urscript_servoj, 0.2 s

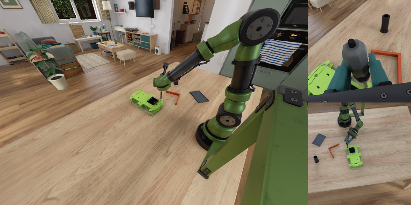R joints -7 9 17 129 -100 71 -71, 397 -25 200, 55 -67 -50, -77 -64 2, 36. Camera 37 439 553, 50 -54 -67, -73 -68 0
servoj([-0.1289, 0.1553, 0.2995, 2.2494, -1.7405, 1.2472, -1.2342])
rq_move(158)

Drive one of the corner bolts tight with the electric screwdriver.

servoj([-0.1299, 0.1578, 0.2992, 2.2430, -1.7387, 1.2548, -1.2409])
rq_move(255)
